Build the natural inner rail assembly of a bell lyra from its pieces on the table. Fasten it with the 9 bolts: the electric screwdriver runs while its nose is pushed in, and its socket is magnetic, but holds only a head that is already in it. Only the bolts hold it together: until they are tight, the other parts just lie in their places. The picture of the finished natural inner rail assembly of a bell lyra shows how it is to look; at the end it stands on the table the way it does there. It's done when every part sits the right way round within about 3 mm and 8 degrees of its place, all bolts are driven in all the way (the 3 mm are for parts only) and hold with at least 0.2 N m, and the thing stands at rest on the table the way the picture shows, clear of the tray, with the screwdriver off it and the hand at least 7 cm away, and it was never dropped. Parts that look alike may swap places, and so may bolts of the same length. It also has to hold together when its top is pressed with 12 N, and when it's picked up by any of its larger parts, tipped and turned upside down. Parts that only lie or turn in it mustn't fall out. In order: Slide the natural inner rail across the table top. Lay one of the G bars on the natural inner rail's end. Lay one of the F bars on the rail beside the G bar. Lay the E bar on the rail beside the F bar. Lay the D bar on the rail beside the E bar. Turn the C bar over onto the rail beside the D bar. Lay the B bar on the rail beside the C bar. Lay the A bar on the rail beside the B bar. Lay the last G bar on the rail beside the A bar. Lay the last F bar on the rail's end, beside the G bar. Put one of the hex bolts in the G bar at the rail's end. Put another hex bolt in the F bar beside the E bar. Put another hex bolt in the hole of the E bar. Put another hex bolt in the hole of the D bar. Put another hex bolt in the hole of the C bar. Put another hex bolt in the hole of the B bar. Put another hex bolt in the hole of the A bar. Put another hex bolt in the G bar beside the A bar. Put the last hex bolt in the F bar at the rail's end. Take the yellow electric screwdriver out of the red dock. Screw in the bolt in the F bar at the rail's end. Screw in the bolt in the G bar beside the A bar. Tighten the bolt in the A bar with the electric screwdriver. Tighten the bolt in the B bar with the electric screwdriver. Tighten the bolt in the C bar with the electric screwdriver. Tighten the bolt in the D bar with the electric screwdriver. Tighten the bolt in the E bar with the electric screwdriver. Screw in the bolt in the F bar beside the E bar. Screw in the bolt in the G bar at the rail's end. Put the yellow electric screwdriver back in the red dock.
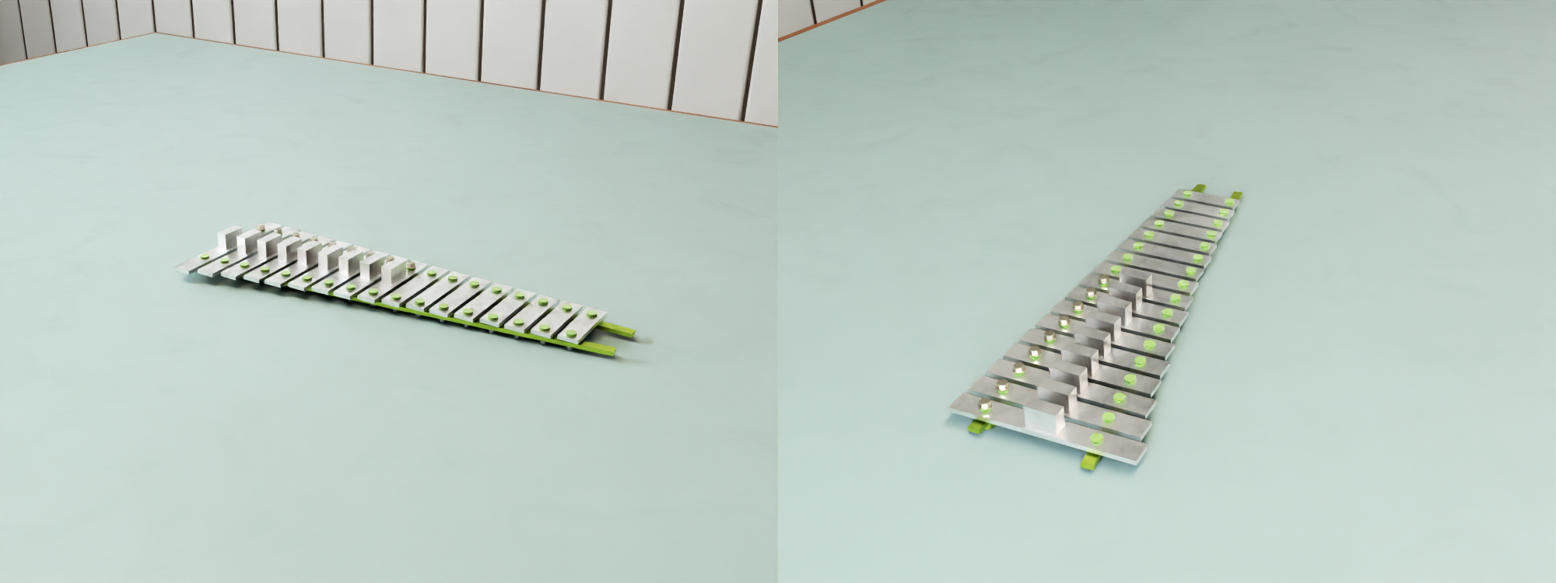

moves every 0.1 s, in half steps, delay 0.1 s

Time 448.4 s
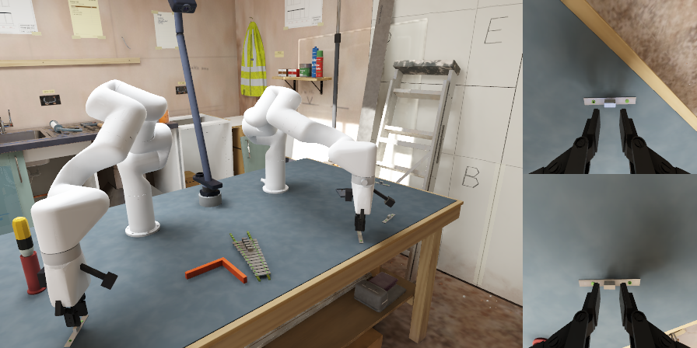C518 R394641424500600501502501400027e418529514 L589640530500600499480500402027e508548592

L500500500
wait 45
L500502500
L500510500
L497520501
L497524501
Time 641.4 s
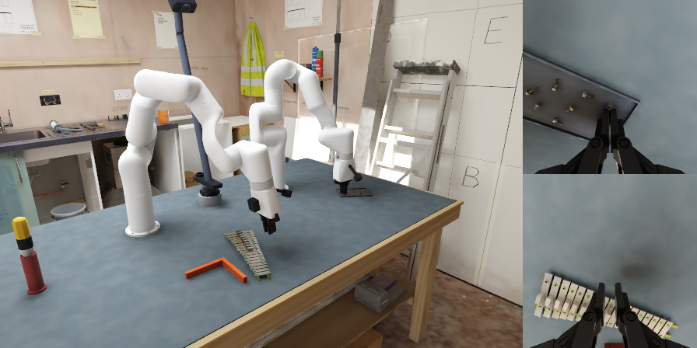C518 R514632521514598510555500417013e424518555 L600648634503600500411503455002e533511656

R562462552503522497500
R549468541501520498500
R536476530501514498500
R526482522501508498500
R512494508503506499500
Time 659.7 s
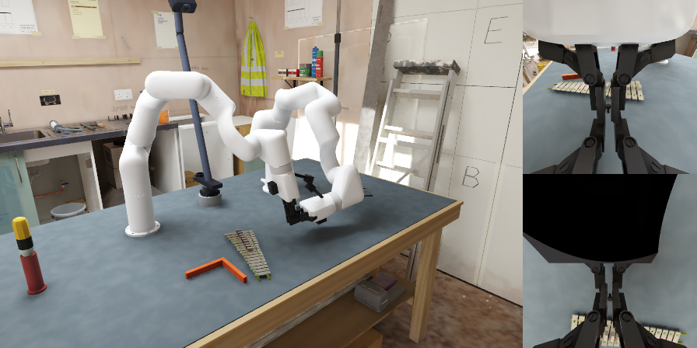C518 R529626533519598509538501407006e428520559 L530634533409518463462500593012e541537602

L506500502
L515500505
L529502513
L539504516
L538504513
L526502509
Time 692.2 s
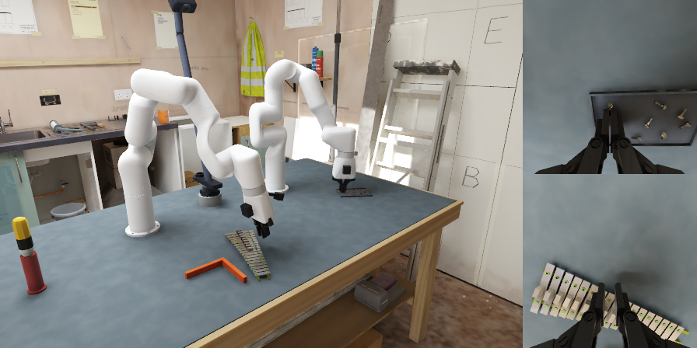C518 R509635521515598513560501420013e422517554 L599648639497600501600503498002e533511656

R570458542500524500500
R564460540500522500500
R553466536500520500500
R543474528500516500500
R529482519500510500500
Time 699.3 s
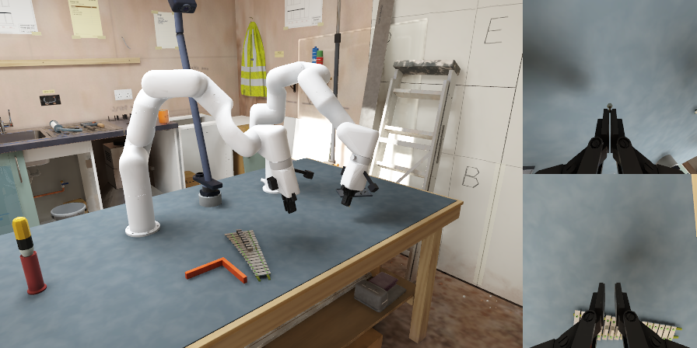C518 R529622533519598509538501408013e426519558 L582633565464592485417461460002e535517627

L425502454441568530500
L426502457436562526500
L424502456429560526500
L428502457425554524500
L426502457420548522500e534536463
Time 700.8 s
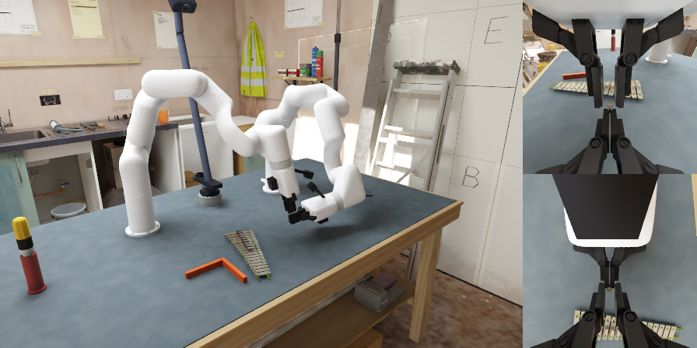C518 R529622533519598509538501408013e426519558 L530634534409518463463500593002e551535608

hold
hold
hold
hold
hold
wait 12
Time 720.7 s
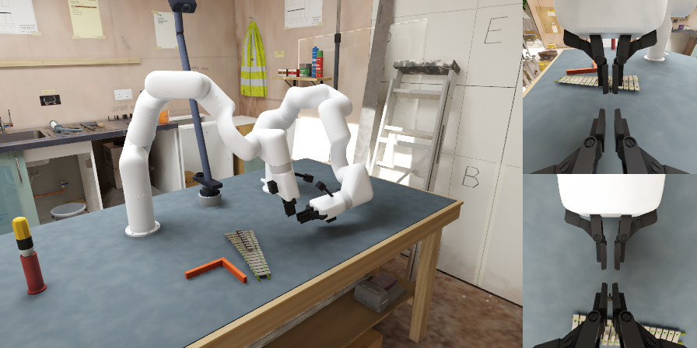C518 R528626533518598509539501408005e427520559 L539634537409519463462499592012e553536609

R457514478500484500500 L520488528522496497512
R442520471500480500500 L533490544536492494500
R429524466499476502500 L544494560550488492500
R424528464499474502500 L556500575559480489500
R429526466500476500500 L560508583564476489500
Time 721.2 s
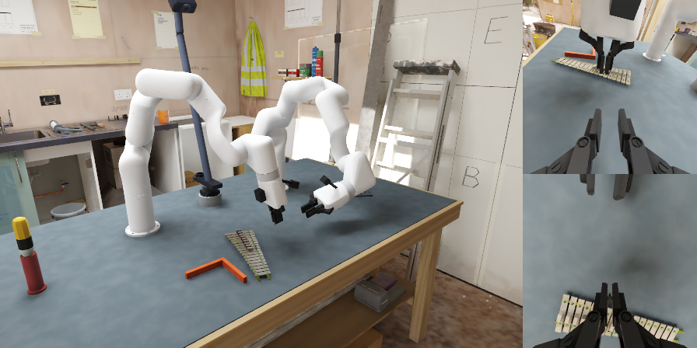C518 R513631526516598512555501417005e421516555 L549632549414536464453472584024e549527618

R437528469500478500500 L561508585566472488500
R450530474500482500500 L564512589567468486500
R466528483500488500500 L563510586563466484500
R480526491500494500500 L563510584561462484500
R491520495 L563508584558458480500
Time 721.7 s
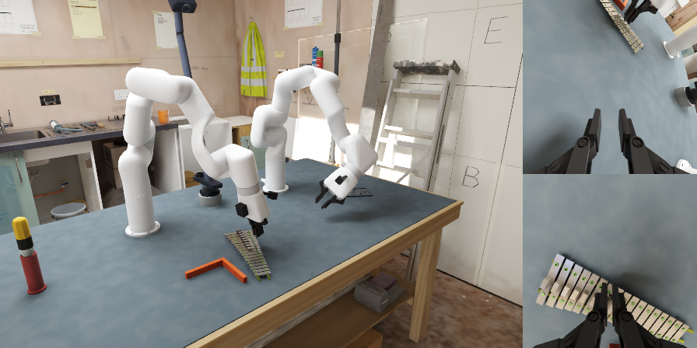C518 R499639519514598515568501427005e419516552 L566634573430565471429441537024e542518630

R498512499 L561510585554456479500
R500506500 L564510589552450478500
L561510585548450479500
L566510587545446476500
L565508585541444474500
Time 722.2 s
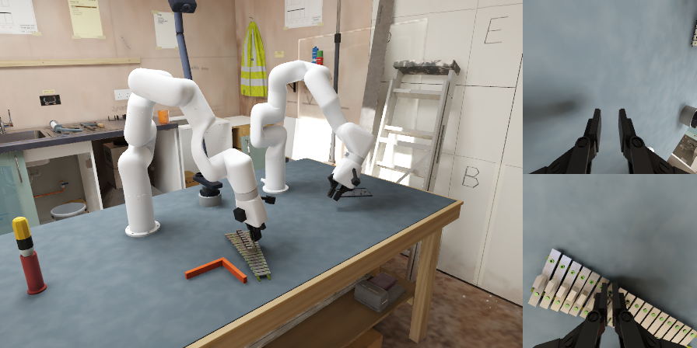C518 R499641519514598515568501427005e420516552 L583637597456588482416453472024e536513643

L565508587538442471500
L563508586534442470500
L561510585528442470500
L557510578523446470500
L549514564518456474500
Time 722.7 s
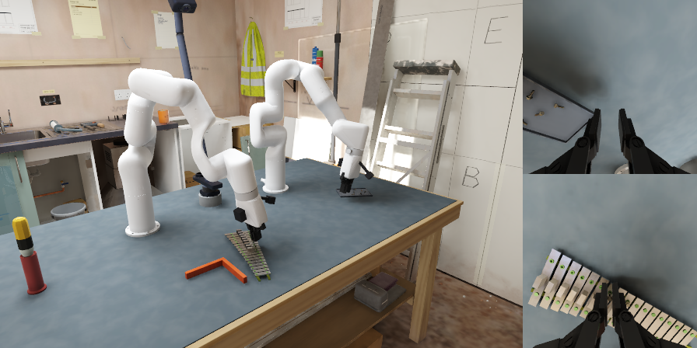C518 R499641519514598515568501427005e420516552 L600639621487599495440488421024e533511653

L538516548512466479500
L525516532507476486500
L513514517505488491500
L507512509
hold
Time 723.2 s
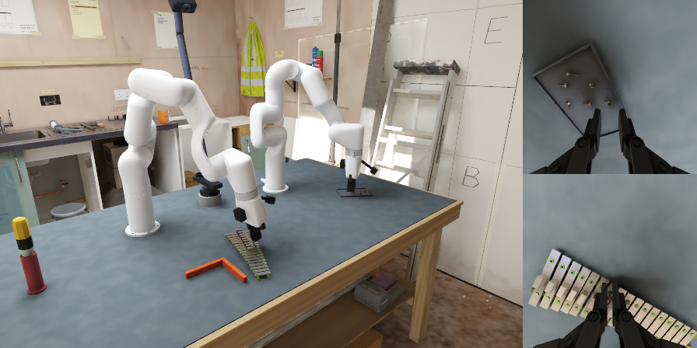C518 R499641519514598515568501427005e420516552 L607643631501600502461503408024e535511651

hold
hold
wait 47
R501502498
hold
R498502499
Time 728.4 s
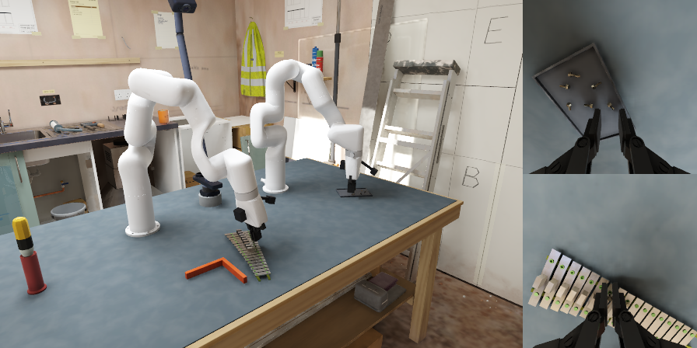C518 R499642519514598515568501427005e421516552 L608643630502600503460503408024e535511651

R500502500
R500504500
R500504500
R500504500
R499504502
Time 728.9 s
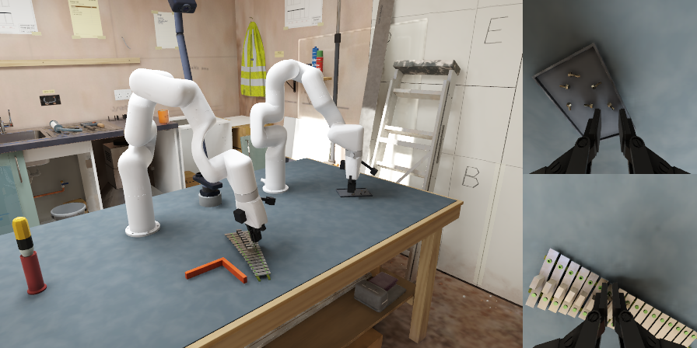C518 R499642519514598515568501427005e421517552 L608643630502600503460503408024e535511651

hold
R498502499
hold
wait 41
R502500501
hold
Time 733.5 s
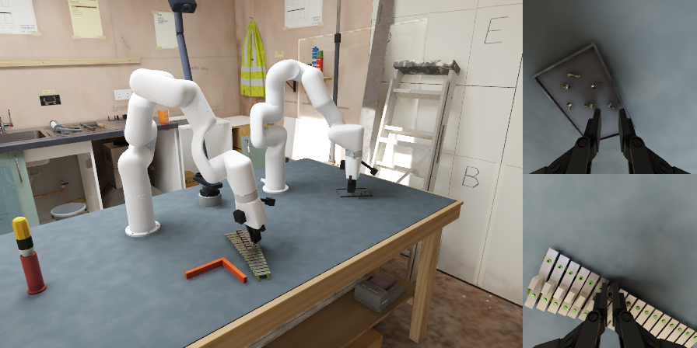C518 R498643519514598515568501427005e422517552 L608643630502600503460503408024e535511651

R502502501
R502504501
R502504501
R500504500
R500504500
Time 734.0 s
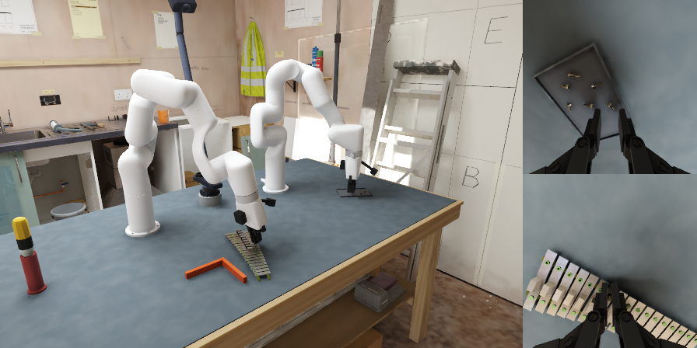C518 R499644519514598515568501427005e422517552 L608643630502600503460503408024e535511651

R500504500
hold
hold
hold
hold
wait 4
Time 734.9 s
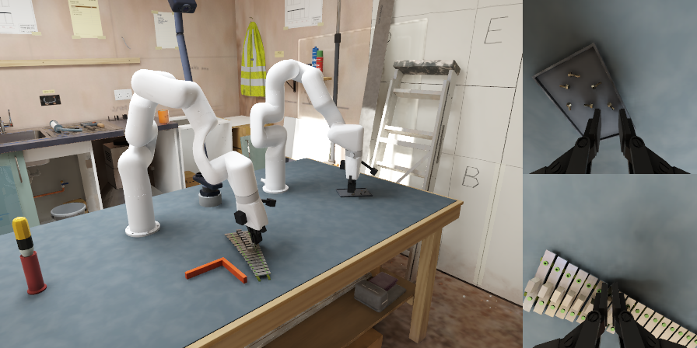C518 R499644519514598515568501427005e423517552 L608643630502600503460503408024e535511651

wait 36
R497504501
R496504501
hold
R496504501
hold
hold
hold
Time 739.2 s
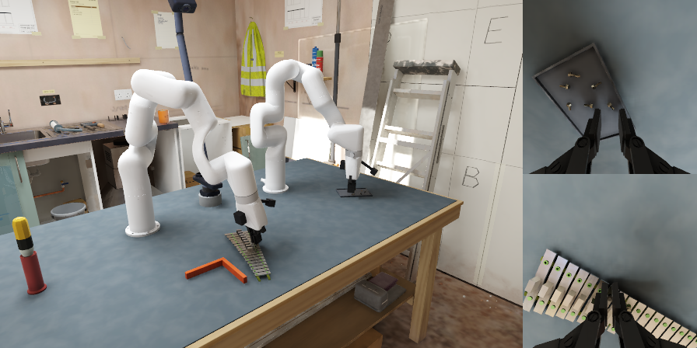C518 R499644519514598515568501427005e422517552 L608643630502600503460503408024e535511651

hold
hold
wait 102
L500500500500498500486
R498500499 L498502499500496500500
R500500500499500502514 L494504498500492500500
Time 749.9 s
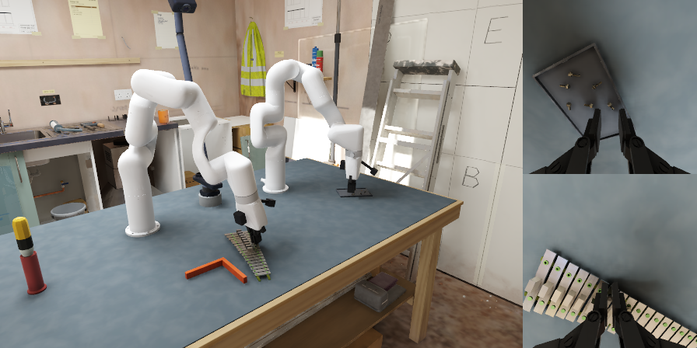C518 R499644519514598515568501427005e422517552 L608643630502600503462503408018e535511650

R500500500499500502504 L492508499500488500500
L492512499500486500500
L492512499500488500500
L496510499500492500500
L500510500500496500500
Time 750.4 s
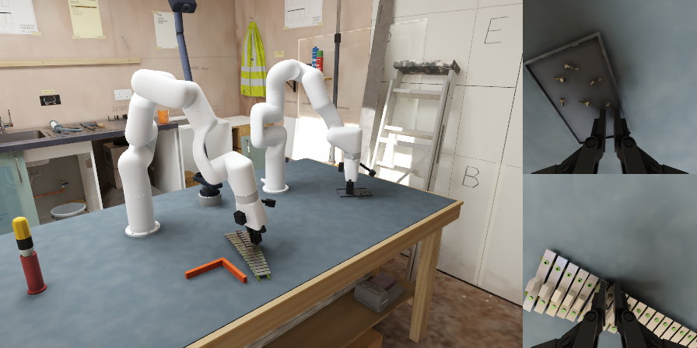C518 R499644519513598514568501427010e423517552 L606646630501600503472503404010e536512649

L498508499
R500496500 L500506500
R502492501 L500506500500500500490
R508486503500502500500 L500506500
R514480507500504500503
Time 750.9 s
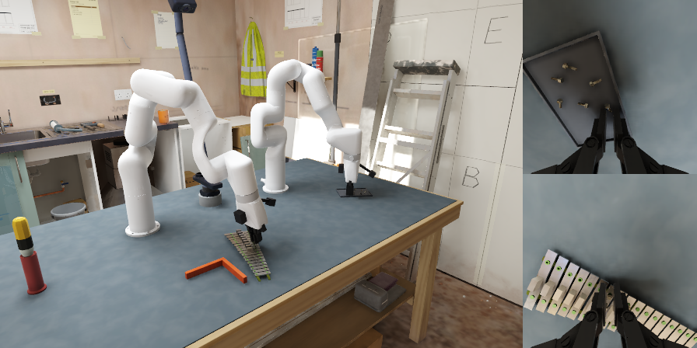C518 R499642519514598514568501427010e422517552 L606647630501600502472503404009e537512648

R529470513500510500500
R541464521500514500500
R556458528500518500500
R565458532500524500500
R573456534500526500500
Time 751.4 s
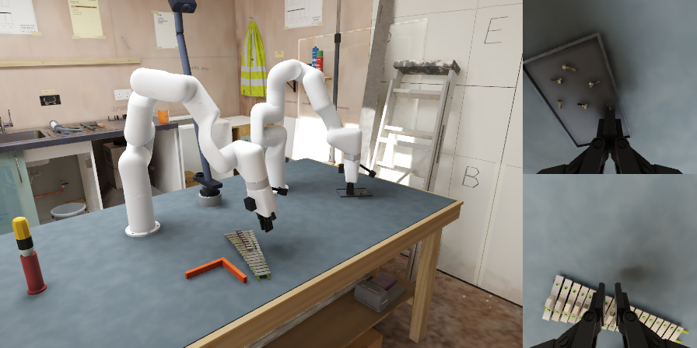C518 R512632525516598512556501417013e421517555 L606647630502600502472503404000e537512648

R569460533500524500500
R566462530501522498500
R550470526500518500500
R534480517500512500500
R525486513501506498500
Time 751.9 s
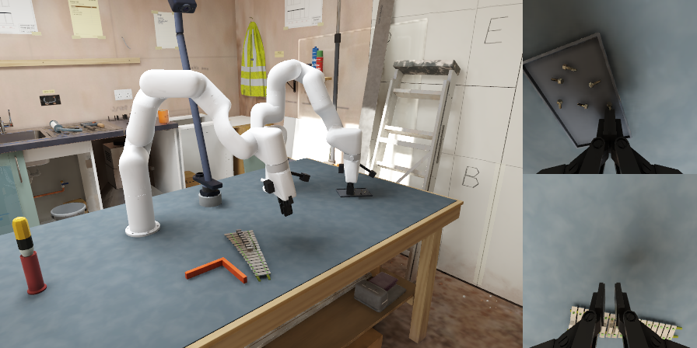C518 R528623533518598509540501408013e426519558 L606647630502600502472503404000e537512648

R509496505
R504498501500502500500
hold
hold
hold
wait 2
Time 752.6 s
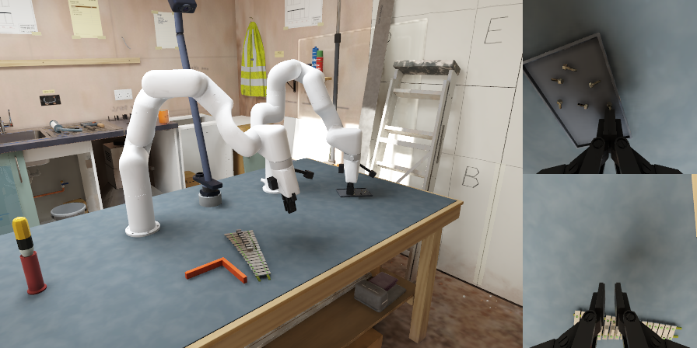C518 R529622533518598508538501407013e426519559 L606647630502600502472503404000e537512648

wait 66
L495506502500500500514
L495506502500500500503
hold
L498504499501500503500
hold
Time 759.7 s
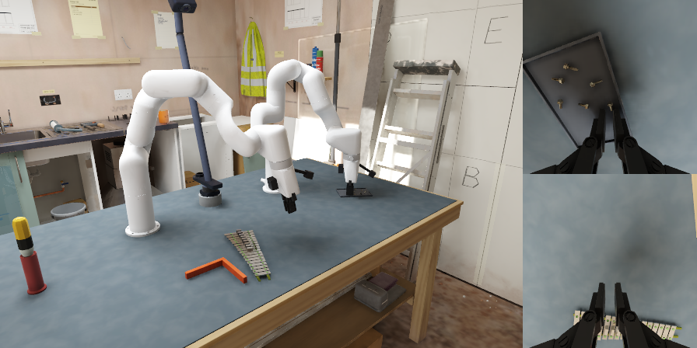C518 R529622533518598508538501407013e426519559 L606647630502600502472503404007e537512648

L497502501
L497498501
L497488501
L500478500500498500500
L504470499500486500500
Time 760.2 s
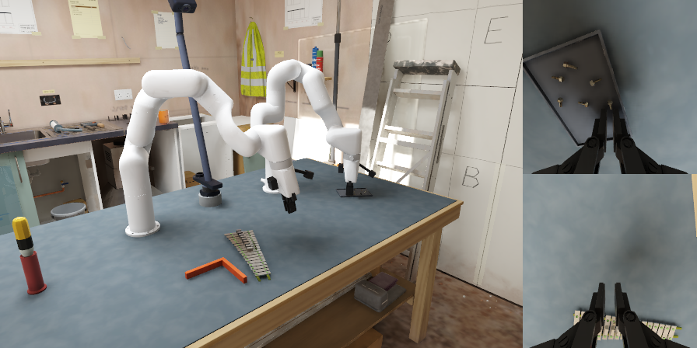C518 R529623533518598508538501407013e426519559 L606646630501600503473503404008e535511651

L506468500500474500516
L513472500498456499500
L516480502498440499500
L516492502499426502500
L520498503499414502500
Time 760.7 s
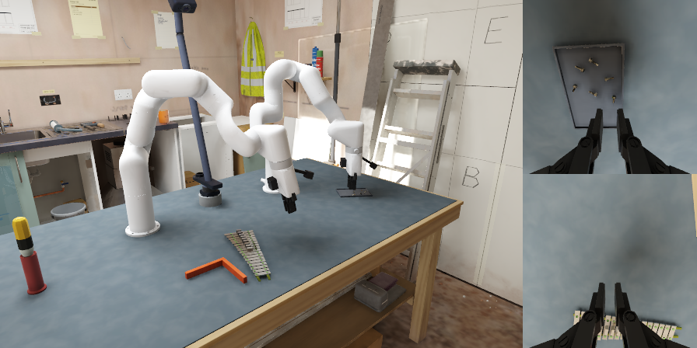C518 R529622533518598508538501407013e426519559 L608639631501600502513502401024e533511654

L521502501498410499500
L522504504498406499500
L520504503500408500500
L523502502502408501500
L523504502501412503500e515508465
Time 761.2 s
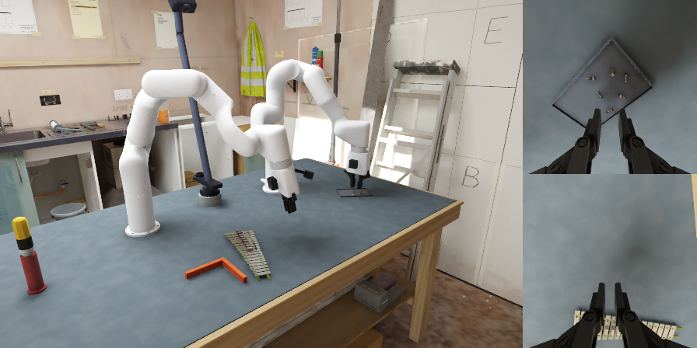C518 R529622533518598508538501407013e426519559 L614639631499600501584502446024e537512648

L518510502499418502500
L516512504500432500500
L512514502502450501500
L508514501500468500500
L504512499500484500500
